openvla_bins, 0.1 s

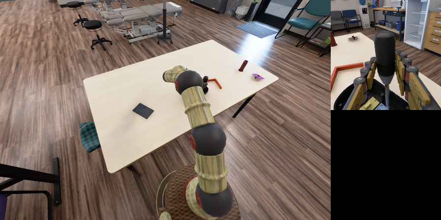R 291 -205 920, 98 14 14, -3 81 -59, 36. Base. Camera 793, 0 -59 -81

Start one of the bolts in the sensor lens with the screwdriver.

127 128 128 128 128 128 0 128 128 128
